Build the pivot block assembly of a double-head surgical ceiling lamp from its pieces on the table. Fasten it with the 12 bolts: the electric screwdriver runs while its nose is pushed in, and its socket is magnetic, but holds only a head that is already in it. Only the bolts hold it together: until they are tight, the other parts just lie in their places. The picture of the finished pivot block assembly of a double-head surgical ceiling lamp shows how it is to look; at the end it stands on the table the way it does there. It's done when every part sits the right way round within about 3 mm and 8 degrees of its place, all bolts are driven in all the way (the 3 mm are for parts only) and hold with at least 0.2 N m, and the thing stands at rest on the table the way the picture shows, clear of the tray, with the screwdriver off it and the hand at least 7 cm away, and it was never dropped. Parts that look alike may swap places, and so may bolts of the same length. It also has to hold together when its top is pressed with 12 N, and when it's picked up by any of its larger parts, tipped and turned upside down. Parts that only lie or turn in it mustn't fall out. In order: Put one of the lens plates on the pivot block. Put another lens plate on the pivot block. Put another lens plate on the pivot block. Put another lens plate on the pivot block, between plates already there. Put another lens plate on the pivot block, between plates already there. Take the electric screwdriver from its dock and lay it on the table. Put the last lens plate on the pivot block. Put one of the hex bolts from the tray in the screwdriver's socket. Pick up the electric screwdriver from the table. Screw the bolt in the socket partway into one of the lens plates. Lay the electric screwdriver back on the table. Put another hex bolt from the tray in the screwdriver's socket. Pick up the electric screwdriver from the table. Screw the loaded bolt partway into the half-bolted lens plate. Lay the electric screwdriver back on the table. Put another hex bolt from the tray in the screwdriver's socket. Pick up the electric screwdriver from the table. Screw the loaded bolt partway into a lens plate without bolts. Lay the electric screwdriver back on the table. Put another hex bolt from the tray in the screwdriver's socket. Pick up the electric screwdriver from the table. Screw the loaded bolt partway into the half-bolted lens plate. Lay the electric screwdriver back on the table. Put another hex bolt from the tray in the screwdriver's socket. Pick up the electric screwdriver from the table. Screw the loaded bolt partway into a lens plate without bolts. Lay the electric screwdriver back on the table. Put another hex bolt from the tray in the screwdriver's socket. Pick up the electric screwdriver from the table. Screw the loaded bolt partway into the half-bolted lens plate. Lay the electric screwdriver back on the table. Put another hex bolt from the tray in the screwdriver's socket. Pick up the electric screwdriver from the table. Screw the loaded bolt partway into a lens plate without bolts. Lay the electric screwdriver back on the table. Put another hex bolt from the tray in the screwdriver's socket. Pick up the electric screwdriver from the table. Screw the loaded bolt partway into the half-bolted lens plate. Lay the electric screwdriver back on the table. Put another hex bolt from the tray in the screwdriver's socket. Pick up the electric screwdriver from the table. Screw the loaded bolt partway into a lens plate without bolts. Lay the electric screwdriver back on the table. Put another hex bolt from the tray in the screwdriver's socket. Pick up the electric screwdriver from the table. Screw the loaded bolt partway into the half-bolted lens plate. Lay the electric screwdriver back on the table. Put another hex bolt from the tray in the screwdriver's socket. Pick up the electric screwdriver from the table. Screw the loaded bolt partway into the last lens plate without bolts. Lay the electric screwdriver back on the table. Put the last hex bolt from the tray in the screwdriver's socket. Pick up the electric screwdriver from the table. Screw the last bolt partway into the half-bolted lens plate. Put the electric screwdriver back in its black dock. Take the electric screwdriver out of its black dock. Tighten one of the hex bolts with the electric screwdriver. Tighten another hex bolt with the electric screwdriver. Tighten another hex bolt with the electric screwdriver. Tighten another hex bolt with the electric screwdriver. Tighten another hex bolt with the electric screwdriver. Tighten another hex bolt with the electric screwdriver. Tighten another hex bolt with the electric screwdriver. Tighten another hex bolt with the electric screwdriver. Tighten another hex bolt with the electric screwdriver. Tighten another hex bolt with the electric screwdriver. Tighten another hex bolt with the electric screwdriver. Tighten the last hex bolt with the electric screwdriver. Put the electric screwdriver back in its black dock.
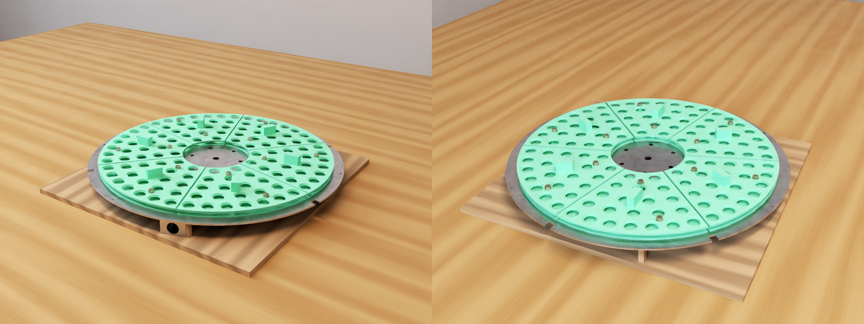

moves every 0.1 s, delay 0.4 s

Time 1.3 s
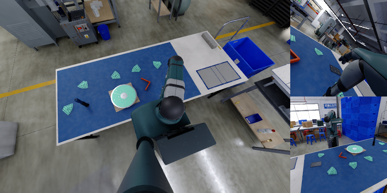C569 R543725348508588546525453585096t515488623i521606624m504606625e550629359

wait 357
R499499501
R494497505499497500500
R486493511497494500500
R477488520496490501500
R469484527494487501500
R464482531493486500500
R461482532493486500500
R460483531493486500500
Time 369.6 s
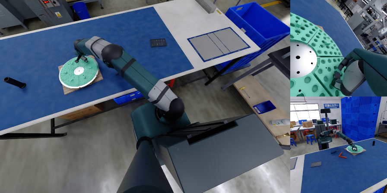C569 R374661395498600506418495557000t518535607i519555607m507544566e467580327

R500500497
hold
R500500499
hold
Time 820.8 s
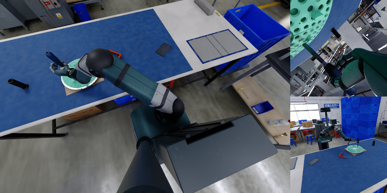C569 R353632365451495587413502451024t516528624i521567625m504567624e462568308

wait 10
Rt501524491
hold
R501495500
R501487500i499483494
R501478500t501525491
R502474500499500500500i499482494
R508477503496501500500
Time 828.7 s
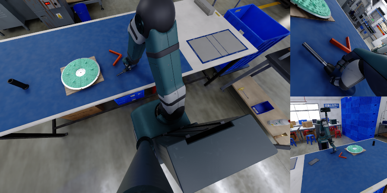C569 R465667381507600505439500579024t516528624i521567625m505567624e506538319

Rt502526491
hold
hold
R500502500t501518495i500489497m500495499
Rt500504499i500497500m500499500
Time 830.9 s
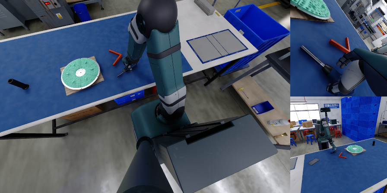C569 R465664380507600505439500579059t515510624i521584625m504584625e507537316

hold
hold
hold
hold
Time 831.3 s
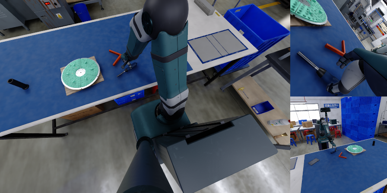C569 R465656380507600505439500579060t515510624i521584625m504584625e510533311

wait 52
Rt500499500i500502500m500499500
Rt500494501i498507501m500488497
Rt500486501i496512501m500470480
Rt500483500i495517499m501464462
Rt500484498i496513498m502473459
Ri498509498m502488473
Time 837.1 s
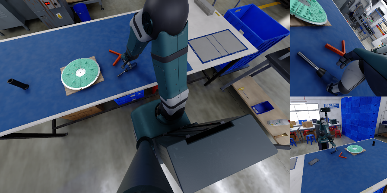C569 R465656380507600505439500579060t515509624i521585625m504584625e510533311

hold
Rm500498493
Rm500500495
Rm500500496
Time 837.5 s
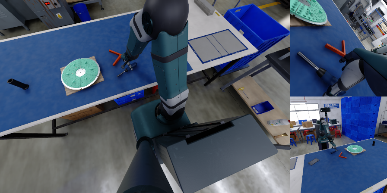C569 R465656380507600505439500579069t515491624i516603625m506546585e510533311

hold
hold
hold
hold
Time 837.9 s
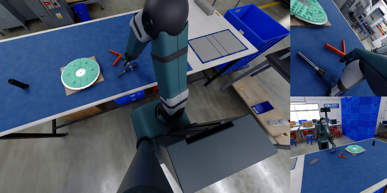C569 R465656380507600505439500579071t515488623i516604624m506544575e510533311

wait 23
Rt500501501i499498501
R503498504500502500500t500512501i499487501
R508496509499504501500
R517497518499509503500t500512501i500488496
R526499528498515504500t500508500i500490489
R534500535498518505500t500504498i501488483
R539501536498520506500t500506494i501490486
R543502535499520506500t500510486i501490492
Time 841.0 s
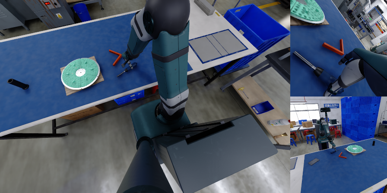C569 R467655383506600504443500582055t515498626i515591626m506544575e511533311

R546503534499520506500t501511483i501490498
R547502533499519506500t501510487i502488500
R547501531500519506500t501510493i501489500
R549501528500519506500t501511498i501495500
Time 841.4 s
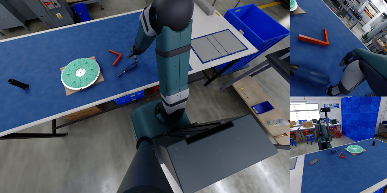C569 R481655396498600500466499594039t515506622i516577609m506544575e515535316

R549500526500519506500t501511499i500496499
R551500523500519506500t501509500i500498500
R552500521500518505500t501507500
R553502519501518505500t500499499i501495499m500500499
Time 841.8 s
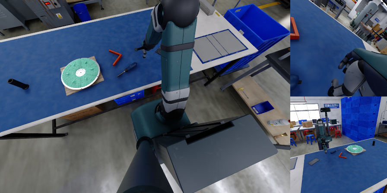C569 R499656409489599501494498600019t516520607i518564608m506544574e520537323

R553502517501518505500t501504496i502491495m500500497
R550504515501516505500t501510494i503486492
R545506512501514504500i502491495m500500497
R535512510501511503500t500499502i498508504m500500502
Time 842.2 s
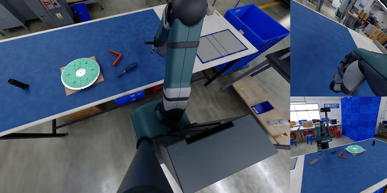C569 R519656418481598504521500598007t517531607i518562608m506544574e527540327

R524519506501507502500
R513521503
R506517500500501500500t500497502
R502510500
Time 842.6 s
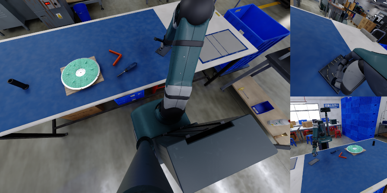C569 R537658424476597510542501591000t518538602i521550602m506544571e535543331

hold
hold
hold
hold
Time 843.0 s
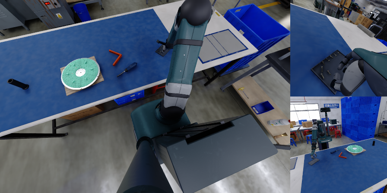C569 R542666426475596511546501589005t518532606i518561608m506544574e537547336

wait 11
R500501500t500501500i500499500
R496505502t500502499i500498499
R491510506500498500500t500501500i500499500
R491513507
R494515505
R497512503
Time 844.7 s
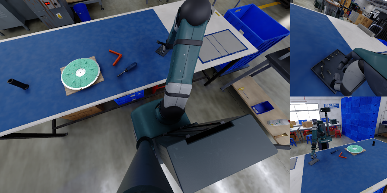C569 R542666426475596512546501589005t518532606i518561608m506544574e538548337

R498509501
R499505500
hold
R500502500500500500500
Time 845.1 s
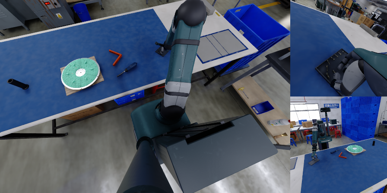C569 R539671428475596511545501590004t518533606i518560608m506544574e537552341

hold
Ri500501501
Rt499500501
hold
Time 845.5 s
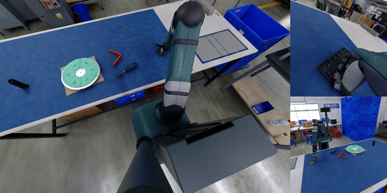C569 R538673429475596511544501590004t518533606i518560608m506544574e537553342

hold
Rt500501500i500499500
Rt500503499i500497499m500500499
Rt500504498i500496498m500500497
hold
Rt500503499m500500497
Ri500498500m500500497
R501501500m500500497
R501498500t500502500m500500497
Rt500502500i500498500m500500497
R500502500t500502500m500500497
Rt500502500i500498500m500500497
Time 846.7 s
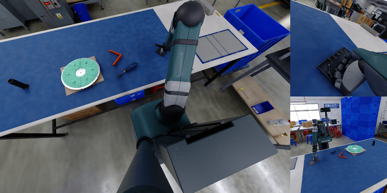C569 R538674428475596511544501590000t518537605i519556606m507544570e537553342

R500499500t500502500i500498500m500500497
Rm500501498
Rt500503499
Ri501498499m500501499
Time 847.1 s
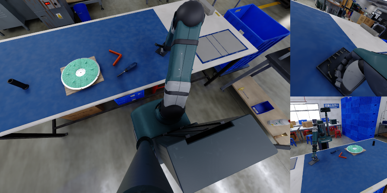C569 R539674428475596511545501590000t518539605i519554606m507544566e537553342

hold
Ri501497499
Ri500497499
hold
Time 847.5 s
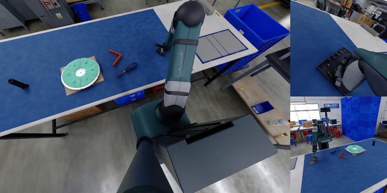C569 R539673428475596511545501590000t518540605i519554607m507544563e537553342

Rt500503499
hold
hold
R500501500
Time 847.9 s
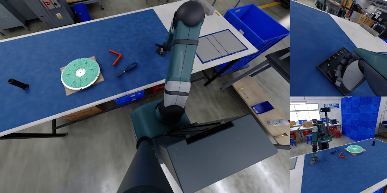C569 R539674428475596511545501590000t518540605i520553607m507545563e537553342

hold
hold
hold
R500499500
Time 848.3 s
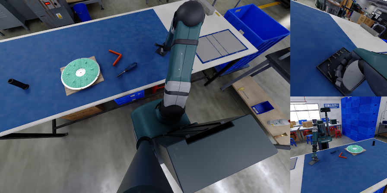C569 R539673428475596511545501590000t518540606i519553607m507545563e537553342

R500496500i501497498
R500494500
R500493500
R500494500
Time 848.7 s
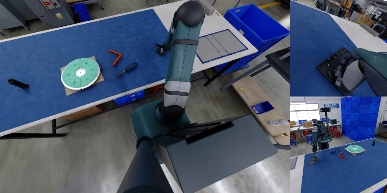C569 R539674428475596511545501590000t518541606i519553607m507545563e537553342

Ri500496498
R500499500
hold
hold
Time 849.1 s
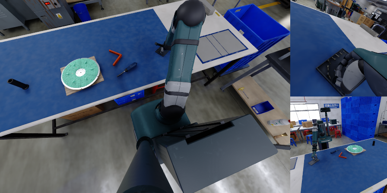C569 R539671428475596511545501590000t518541606i520553607m507545563e537552341

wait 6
R500498500
R500490500
R499481499500499499500
R492471499497494496500
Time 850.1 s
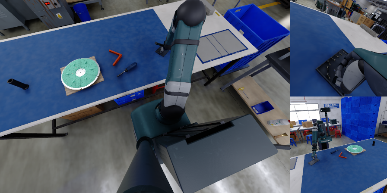C569 R539671428475596511545501590000t518540606i519553607m507545563e537552340

R482467498494487493500
R469475496491478489500
R460489493488471486500
R455497493487467485500
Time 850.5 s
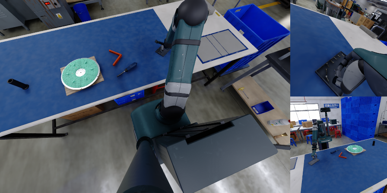C569 R538665428476596511543501590000t518540606i519553607m507545563e536549338

R455499492488466486500
R455500489488465486500
R455501487488464487500
R456501486489464488500
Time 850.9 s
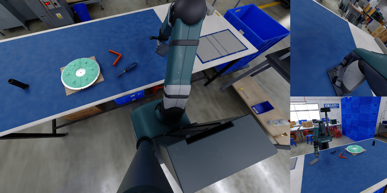C569 R526657425492599491511510599000t518540606i519553607m507545563e531545334

R457500485489463489500
R457500483489463489500
R457500482489462490500
R458500480489462491500
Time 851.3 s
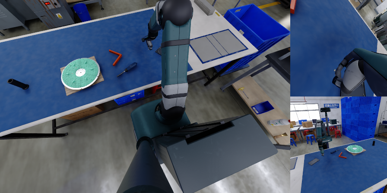C569 R509657420520595477465529589000t518540606i519553607m507545563e523547336

R461500479489462492500
R463500477489461493500
R464500475488461493500
R465500474488461494500
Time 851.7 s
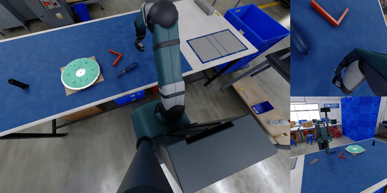C569 R493657414546587481430548553000t518540606i519553607m507545563e514551338

R467501475488461495500
R469501474487461496500
R471501473486462496500t501503499
R473501471486462497500
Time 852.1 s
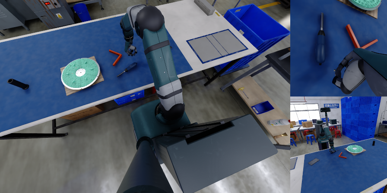C569 R478656405561580499420561500000t518540606i519553607m507545563e504555338

R474500471485462498500
R475499471484463498500
R475499471483463499500
R476499471482464500500
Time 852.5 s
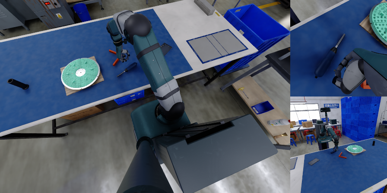C569 R464656394560578519439559447000t518540606i519553607m507545563e494559336

R477499471482465500500
R479499470481465501500
R481499469479466501500
R481499470479468501500
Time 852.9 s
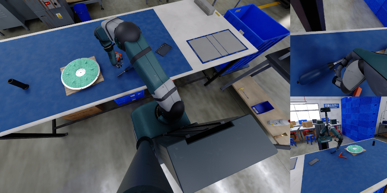C569 R453656382547583530480543412000t518541606i519553607m507545563e484562333

R482503472479470501500
R485510478482476501500
R490518484487483501500
R494525491492490500500
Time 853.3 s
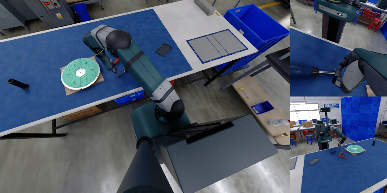C569 R443656369531592524527516405000t518541606i519553607m507545563e476566328

R497527496496496500500
R499524499
R500516500
R501508500500500501500
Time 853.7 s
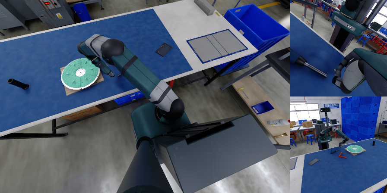C569 R437661359524596511556496417000t518541606i519553607m507545563e469573326

hold
hold
R500500500
R500500500
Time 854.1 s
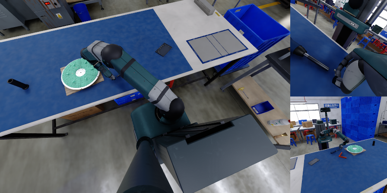C569 R436670359524597510558494419000t518541606i519553607m507545563e467580327

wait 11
R501501500499500499500t500505498i501495497
R503503502497500498500t500506497i501494496
R505505503496500497500
R506506503496500497500t501506497
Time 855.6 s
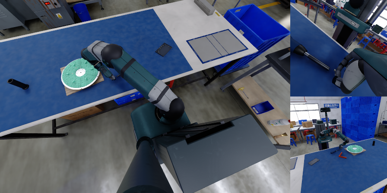C569 R436670359523597510558494419000t518541606i519553607m507545563e467579327

R505504503i502493496
R504503503499501499500
R503501502i501493496
R502501501
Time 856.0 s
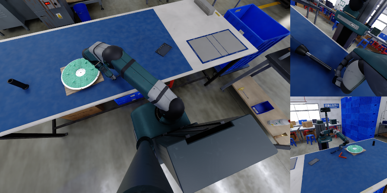C569 R438672359526596506558489419000t518541606i519553608m507545563e466582328

R502500501
Rt501507496
R501500501501500502500
R502500500503500504500
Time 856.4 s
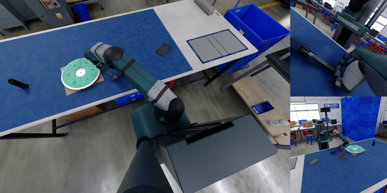C569 R439673360528596504557487419000t518541606i520553608m507545563e467585330

R502499500506501507500
R502499500508501509500
R502499500508501510500
R502499500508501510500
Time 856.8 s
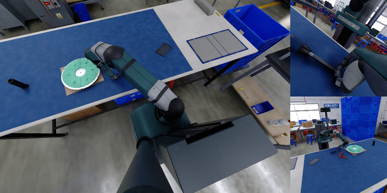C569 R440673361526596505557489418000t518541606i519553608m507545563e467584330

R501499500508501510500
R501499500508501509500
R502499501506500508500
R502499501504500506500
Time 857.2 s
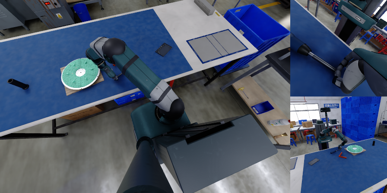C569 R440673361514598516556505418000t518541606i519553608m507545563e470573327

R502499501503500503500
R501499501501500501500
R500499502499500499500
R500500501498500498500
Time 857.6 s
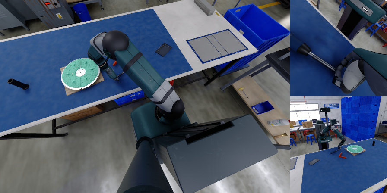C569 R440673361501596527554522419000t518541606i519553608m507545563e475563324

R500501500498500498500
hold
R499500499
R498500498500500500500
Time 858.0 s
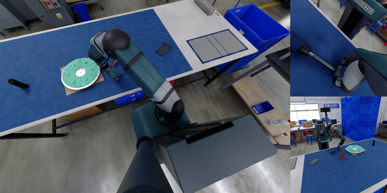C569 R440672362501596527554522419000t518541606i519553608m507545563e475562324

R497500497
R497500497
R498500498500500500500
hold
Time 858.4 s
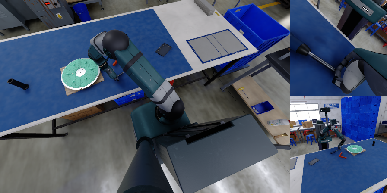C569 R439673361503597526554520418000t518541606i519553608m507545563e475564324

hold
hold
hold
hold
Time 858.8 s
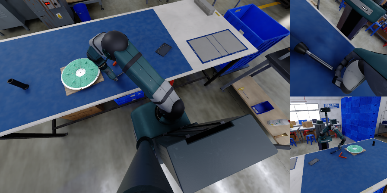C569 R438673360503596526554520419000t518541606i519553608m507545563e474564323

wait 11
R499500499
R498500498500499500500
R497499497
hold
hold
hold
hold
